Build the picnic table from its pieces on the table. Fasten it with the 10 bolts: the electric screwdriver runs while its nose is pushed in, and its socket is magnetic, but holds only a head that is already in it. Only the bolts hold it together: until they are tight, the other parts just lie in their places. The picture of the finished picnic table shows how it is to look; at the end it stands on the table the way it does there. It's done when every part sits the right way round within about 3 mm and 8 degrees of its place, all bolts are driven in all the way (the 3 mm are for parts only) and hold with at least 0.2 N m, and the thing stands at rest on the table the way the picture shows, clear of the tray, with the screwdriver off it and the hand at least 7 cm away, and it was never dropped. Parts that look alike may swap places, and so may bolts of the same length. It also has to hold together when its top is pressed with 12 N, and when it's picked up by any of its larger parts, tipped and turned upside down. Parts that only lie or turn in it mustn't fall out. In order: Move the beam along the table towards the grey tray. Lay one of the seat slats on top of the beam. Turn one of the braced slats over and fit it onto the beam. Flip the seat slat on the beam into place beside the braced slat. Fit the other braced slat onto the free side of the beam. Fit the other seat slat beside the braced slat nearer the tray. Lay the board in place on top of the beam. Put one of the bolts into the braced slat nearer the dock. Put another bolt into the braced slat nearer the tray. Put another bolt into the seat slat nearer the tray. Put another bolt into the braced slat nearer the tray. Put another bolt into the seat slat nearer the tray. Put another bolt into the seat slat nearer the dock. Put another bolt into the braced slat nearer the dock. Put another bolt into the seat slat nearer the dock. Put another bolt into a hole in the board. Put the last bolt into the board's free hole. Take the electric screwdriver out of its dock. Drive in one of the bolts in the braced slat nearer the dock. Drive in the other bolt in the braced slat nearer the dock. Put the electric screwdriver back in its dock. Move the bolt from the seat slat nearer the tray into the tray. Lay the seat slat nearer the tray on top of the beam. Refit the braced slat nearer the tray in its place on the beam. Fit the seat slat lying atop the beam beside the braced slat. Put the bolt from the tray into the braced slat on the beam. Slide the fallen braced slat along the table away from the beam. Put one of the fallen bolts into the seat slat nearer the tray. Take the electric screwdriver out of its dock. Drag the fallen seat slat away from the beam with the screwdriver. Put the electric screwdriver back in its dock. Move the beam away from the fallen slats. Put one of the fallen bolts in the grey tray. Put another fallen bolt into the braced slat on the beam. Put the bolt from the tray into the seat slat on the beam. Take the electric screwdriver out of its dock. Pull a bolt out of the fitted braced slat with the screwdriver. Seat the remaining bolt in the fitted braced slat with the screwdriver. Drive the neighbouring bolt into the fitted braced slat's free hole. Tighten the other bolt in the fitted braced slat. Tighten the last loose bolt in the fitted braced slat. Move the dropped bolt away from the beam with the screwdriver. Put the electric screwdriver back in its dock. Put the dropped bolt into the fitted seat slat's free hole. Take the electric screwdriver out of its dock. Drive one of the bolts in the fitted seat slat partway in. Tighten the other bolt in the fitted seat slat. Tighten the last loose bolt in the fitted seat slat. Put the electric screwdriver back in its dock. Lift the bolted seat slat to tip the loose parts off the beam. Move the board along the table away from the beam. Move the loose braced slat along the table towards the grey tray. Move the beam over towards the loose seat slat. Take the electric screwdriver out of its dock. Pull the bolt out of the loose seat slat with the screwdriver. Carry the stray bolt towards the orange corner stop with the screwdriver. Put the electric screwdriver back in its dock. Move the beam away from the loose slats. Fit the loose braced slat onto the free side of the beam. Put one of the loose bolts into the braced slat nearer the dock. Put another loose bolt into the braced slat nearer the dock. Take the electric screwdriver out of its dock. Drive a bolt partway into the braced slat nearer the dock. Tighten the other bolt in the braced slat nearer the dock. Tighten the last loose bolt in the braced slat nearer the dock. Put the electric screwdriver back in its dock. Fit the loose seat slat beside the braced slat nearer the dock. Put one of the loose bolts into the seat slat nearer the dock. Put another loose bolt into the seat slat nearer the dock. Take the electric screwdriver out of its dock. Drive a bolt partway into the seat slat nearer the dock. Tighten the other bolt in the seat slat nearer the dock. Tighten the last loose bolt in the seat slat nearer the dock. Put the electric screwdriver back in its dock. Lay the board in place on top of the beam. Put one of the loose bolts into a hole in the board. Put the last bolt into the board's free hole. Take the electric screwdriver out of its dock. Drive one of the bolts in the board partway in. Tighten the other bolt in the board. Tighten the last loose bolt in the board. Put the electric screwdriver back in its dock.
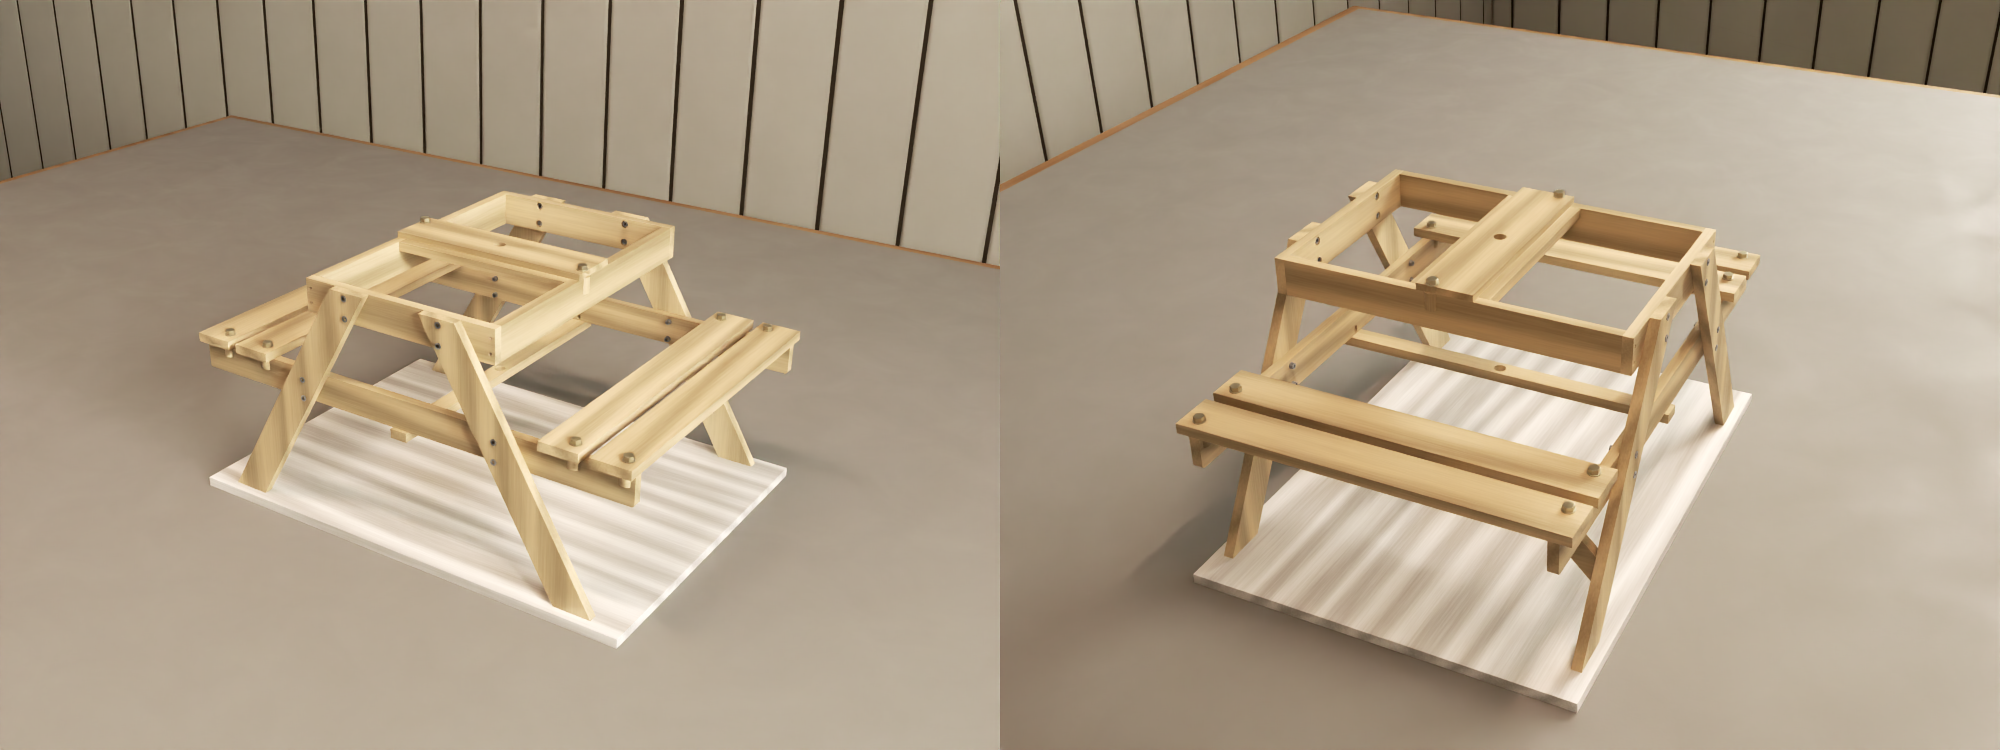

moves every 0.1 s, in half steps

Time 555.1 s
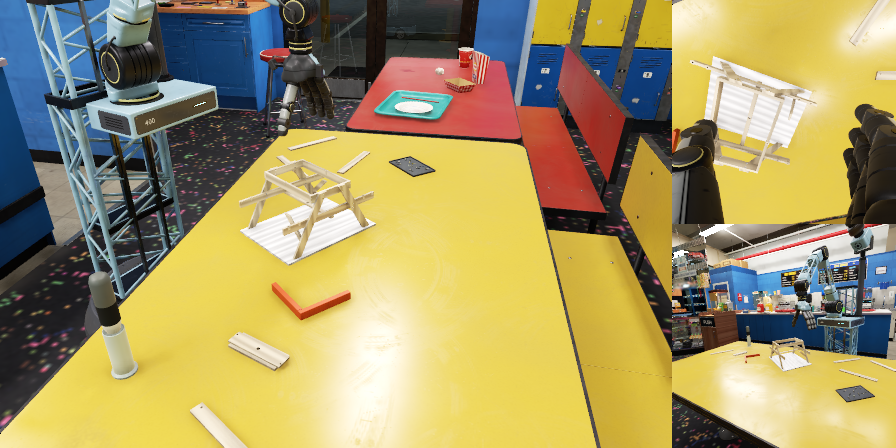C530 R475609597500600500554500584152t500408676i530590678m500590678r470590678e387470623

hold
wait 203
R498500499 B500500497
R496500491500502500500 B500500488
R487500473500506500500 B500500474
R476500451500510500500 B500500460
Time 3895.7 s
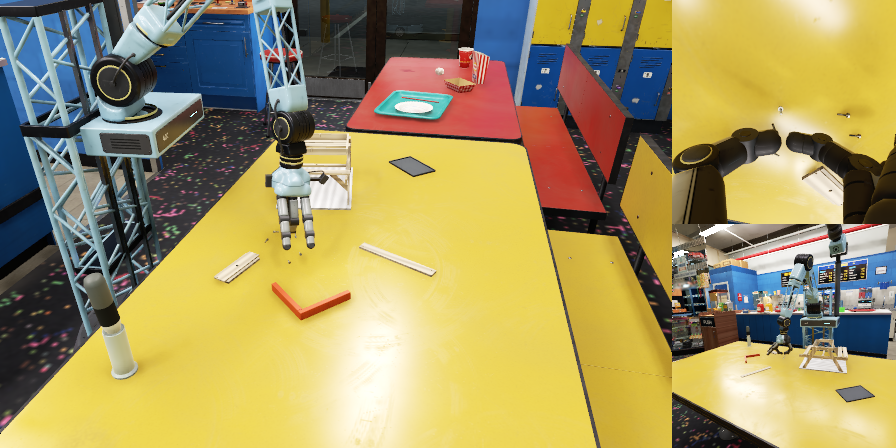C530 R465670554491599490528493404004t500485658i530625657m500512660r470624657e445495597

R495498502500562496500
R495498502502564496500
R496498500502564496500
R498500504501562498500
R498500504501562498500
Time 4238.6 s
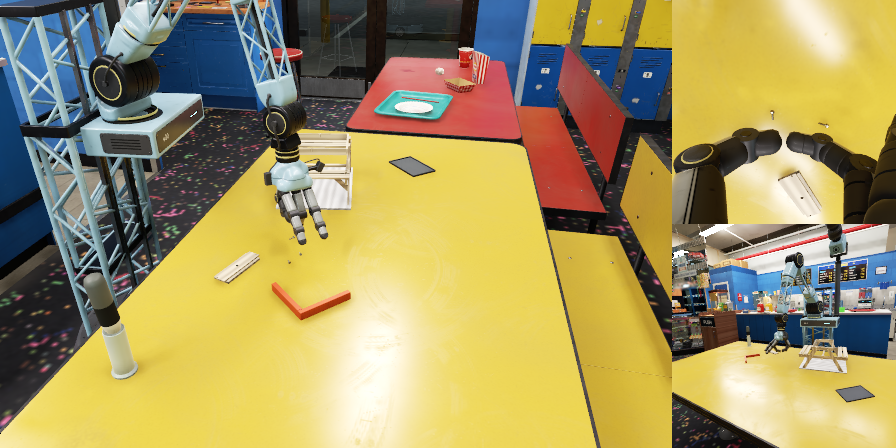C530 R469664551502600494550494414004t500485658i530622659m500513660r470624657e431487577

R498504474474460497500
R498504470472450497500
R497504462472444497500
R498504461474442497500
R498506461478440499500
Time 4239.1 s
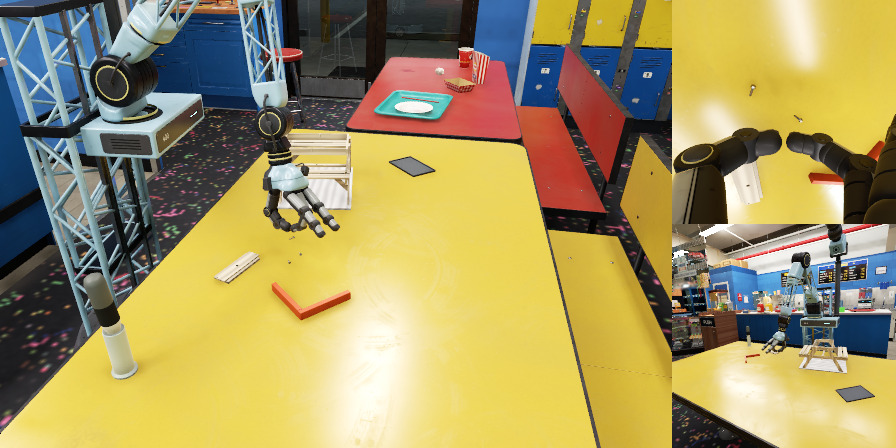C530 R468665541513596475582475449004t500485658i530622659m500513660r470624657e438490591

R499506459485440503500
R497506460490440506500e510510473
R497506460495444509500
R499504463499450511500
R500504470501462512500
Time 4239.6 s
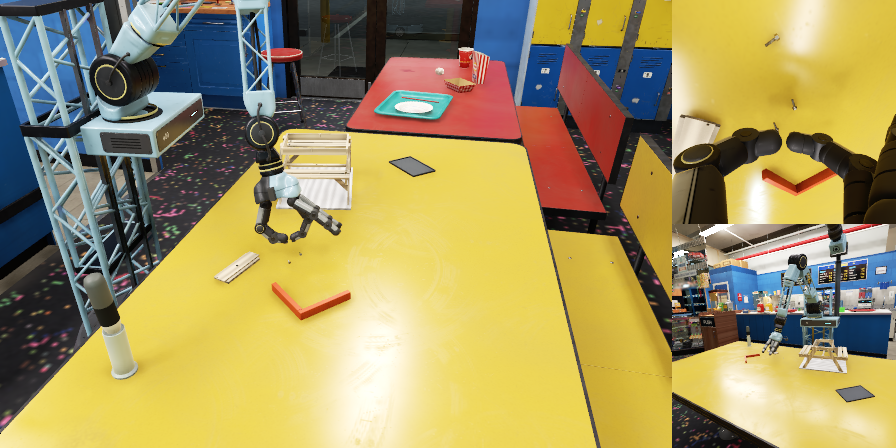C530 R468667532521595476597478496004t500485658i530622659m500513660r470624657e439492582

R500502479502474510500
R501502485502478508500
R502500483502480508500
R500502482504480509500
R501506485504480509500
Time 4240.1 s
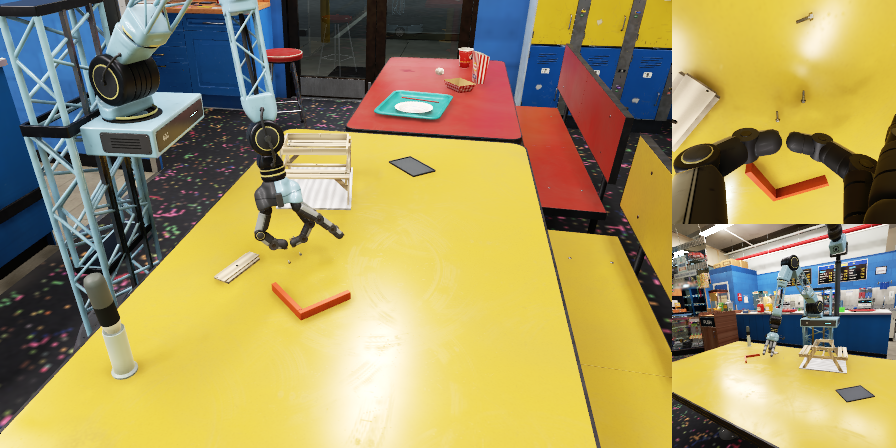C530 R468667526516597482597488523004t500485658i530622659m500513660r470624657e430491564

R500510484503480511500
R500510487503482511500
R500510491503488506500
R498508495504494502500
hold
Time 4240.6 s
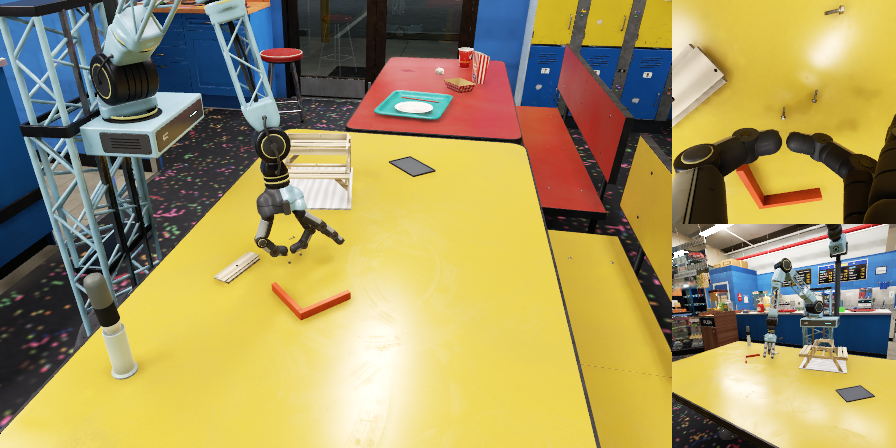C530 R468670523511598486593494535004t500485658i530622659m500513660r470624657e423494549

R497502501500500500500
hold
hold
hold
hold
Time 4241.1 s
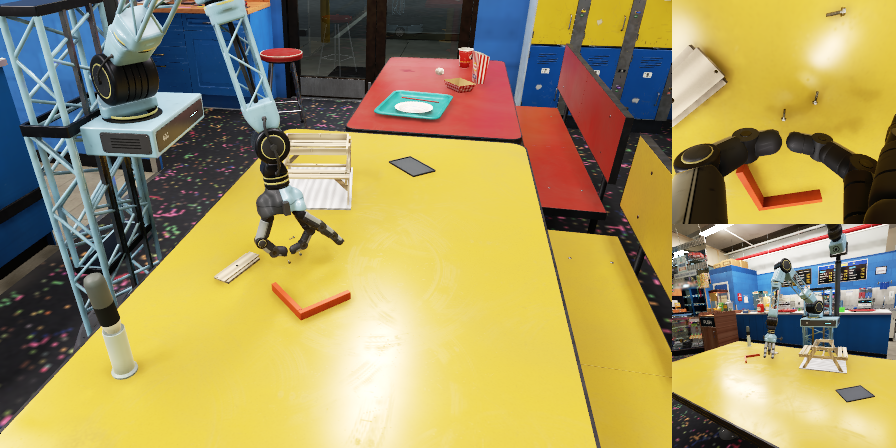C530 R468670523511598487593494536004t500485658i530622659m500513660r470624657e423494549

hold
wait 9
R501508503500504500500
R500518504500510500500
R499528506500510500500
R499530506500510500500
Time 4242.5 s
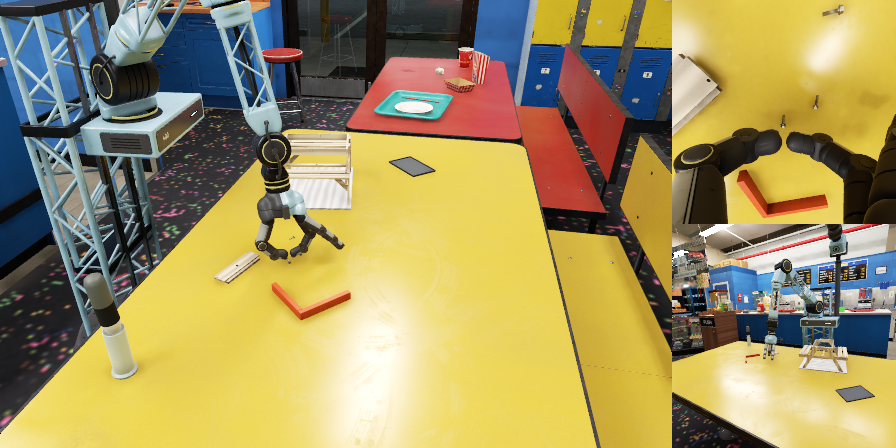C530 R468673524511598487595494531004t500485658i530622659m500513660r470624657e428496551

R500524504
R502516501
hold
hold
hold
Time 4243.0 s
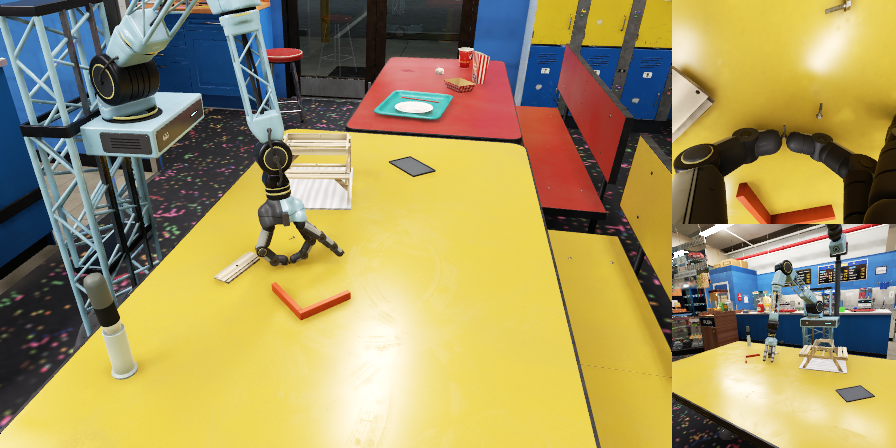C530 R468678524510599486596494528004t500485658i530622659m500513660r470624657e432499553

hold
hold
hold
hold
hold
hold
R500502500
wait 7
Rt500503500i500503497m500497500
Rt500505500m500495500
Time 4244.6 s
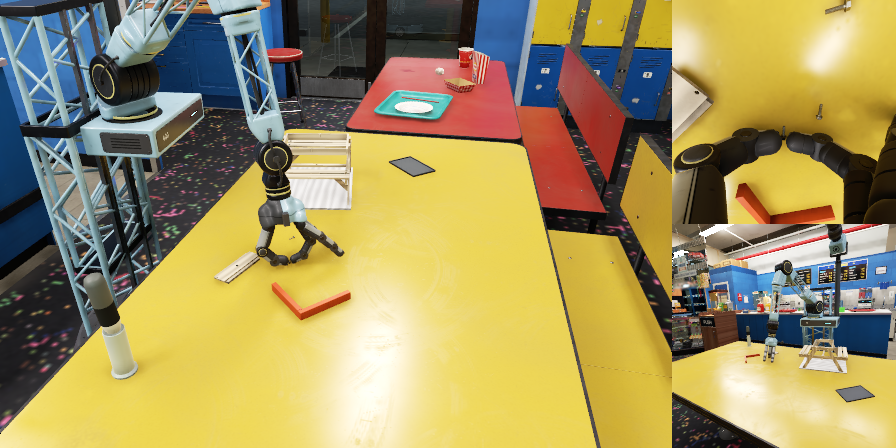C530 R468678524510599486596494528003t500486658i530622659m500512660r470624657e433499553

hold
Rt500499500i500503497m500499500
R500500500t500499499i500502498m500499499r500499502
Ri500501499r500498502
Rr500496503
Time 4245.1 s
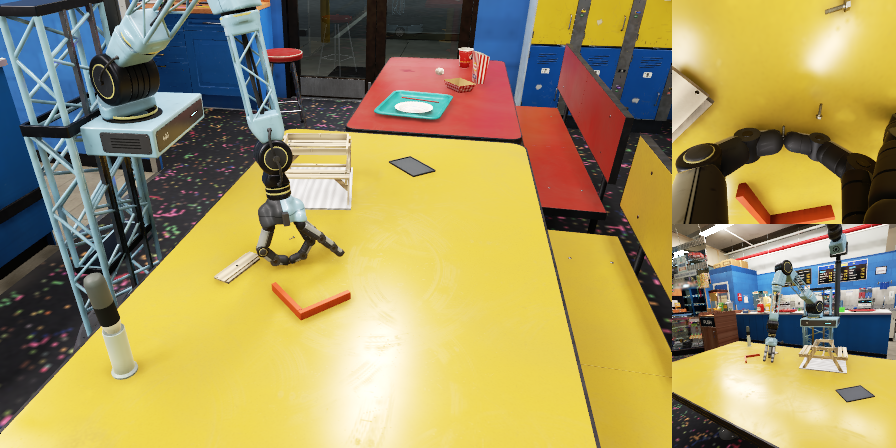C530 R468678524510599486596494528000t500487658i530620661m500510660r470624658e433499553

R500496500t500501500r500496503
R500490500i500502498
R500484500r500499501
R500480500r500499501
R498478499
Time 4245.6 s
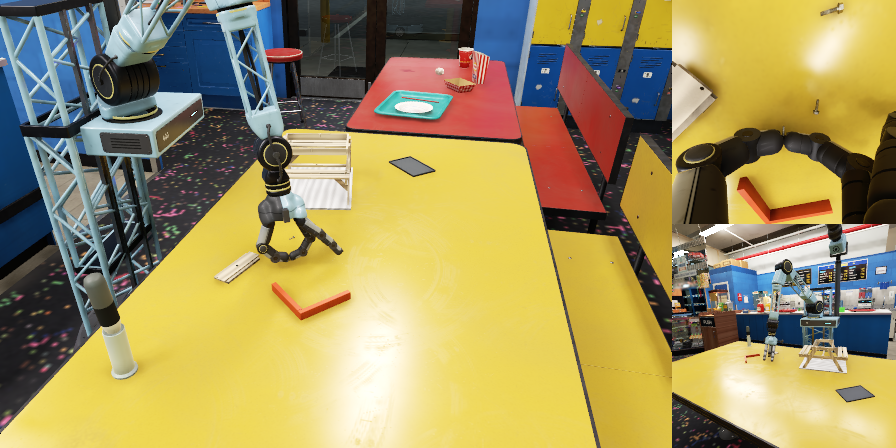C530 R468675524510598486596494528000t500487658i530618663m500510660r470620661e430497553

R498482499
hold
hold
R500500500
hold
hold
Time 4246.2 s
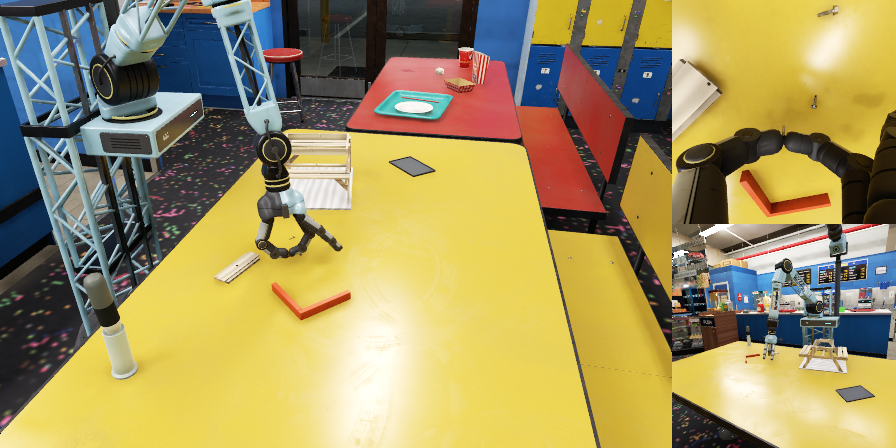C530 R468672524510599486596494528000t500487658i530618663m500510660r470619661e427495552

hold
hold
hold
hold
hold
hold
hold
hold
Rt500501499
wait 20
R499498502i500503497m500498499r500499501
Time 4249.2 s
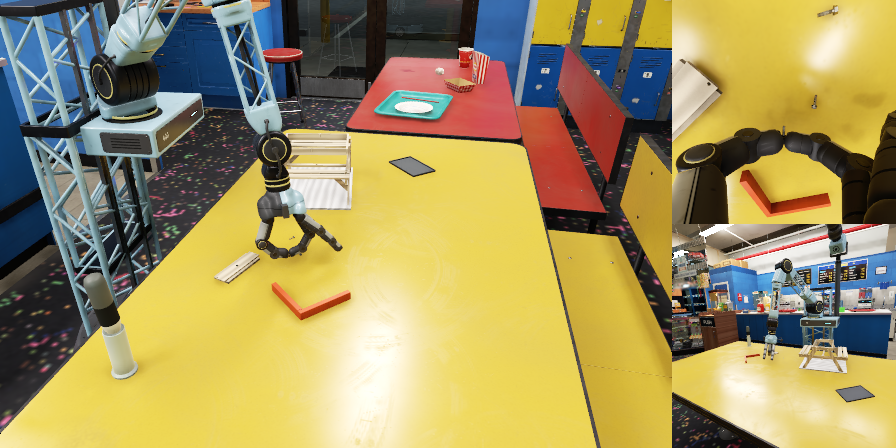C530 R468672524510599486596494528000t500487658i530618663m500510660r470619661e427495552

R498492504501498498500t500502499i500502498r500496503
R496484512499492493500i500501499r500495504
R495478522499480486500i500501499r500494504
R494476537500470479500m500497499r500495504e507474558
R489476546501462473500e508478557
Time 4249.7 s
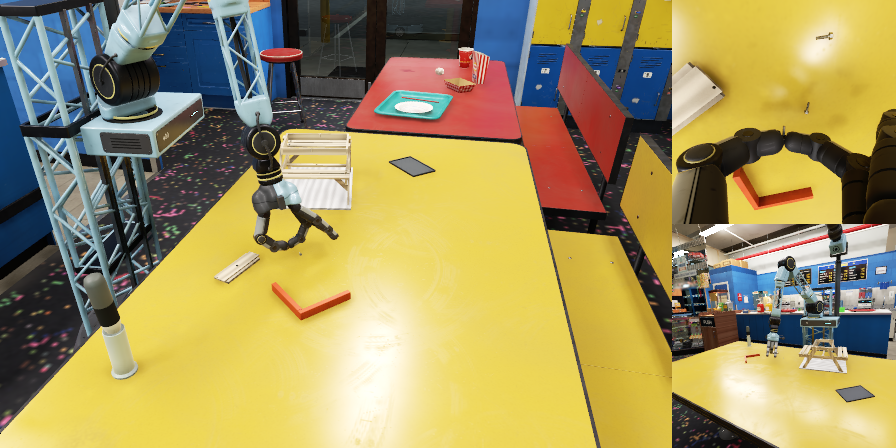C530 R467669528519597487592487538000t500487658i530614666m500510660r470614665e427490560

R487476550499456468500i500503498r500498502e509486543
R487478554499452463500r500498501
R486480556500450462500
R485480558500450462500
R484480560500448462500
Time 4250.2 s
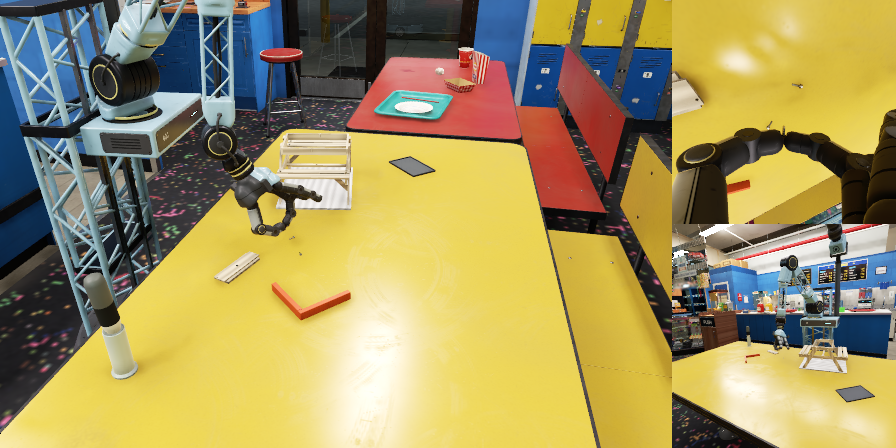C530 R464662543551586502559463572000t500487658i530616665m500510660r470610668e428490563

R484482560501448460500
R485484558501448460500
R488482557501448460500
R488484557503448461500
R490484556503448461500
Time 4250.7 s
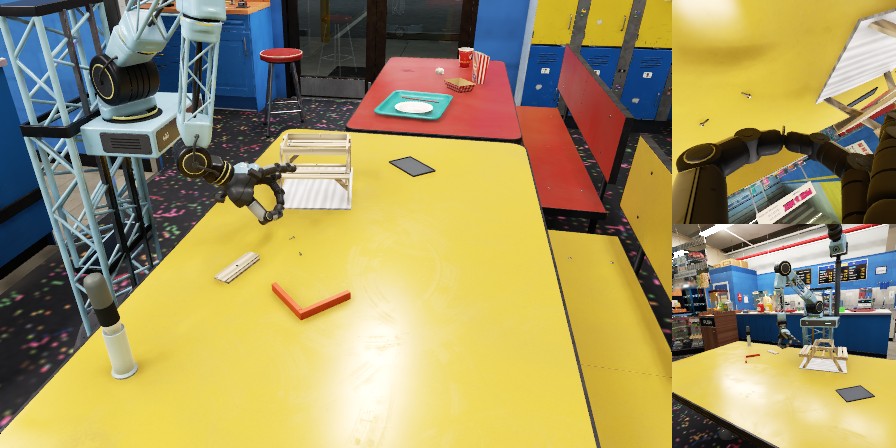C530 R461656559570564531504453588000t500487658i530616665m500510660r470610668e429499548

R493484555501448460500
R492484557501446460500
R489484558503446461500
R490484556502448462500
R493484555500448462500
